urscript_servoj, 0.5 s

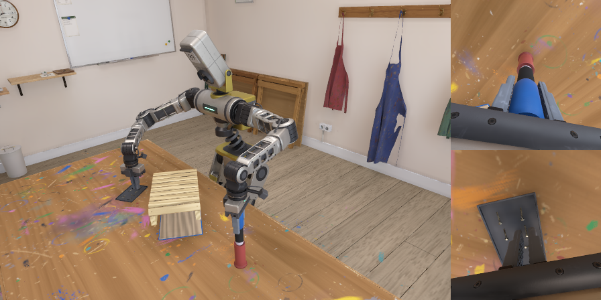R joints 66 35 -81 84 -109 83 17, 485 -171 37, 0 0 -100, -53 85 0, 10. L joints 113 74 -123 70 -80 81 -68, 426 556 169, 0 0 -100, 88 47 0, 36. Torso joints 395. Base. Camera 992 1244 868, -55 -72 -42, -77 63 -6
servoj([1.1519, 0.6048, -1.4172, 1.4735, -1.9032, 1.4498, 0.3045]) # right
rq_move(232) # right
servoj([1.9698, 1.2943, -2.1547, 1.2282, -1.4029, 1.4220, -1.1855]) # left
rq_move(171) # left
set_torso([0.395])
set_base([0.000, 0.000, 0.0000])

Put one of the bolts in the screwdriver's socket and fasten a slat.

servoj([1.1142, 0.5899, -1.4332, 1.4299, -1.9295, 1.3993, 0.2916]) # right
servoj([1.9685, 1.2925, -2.1549, 1.2265, -1.4017, 1.4216, -1.1857]) # left
rq_move(194) # left
set_base([0.000, 0.000, 0.0003])
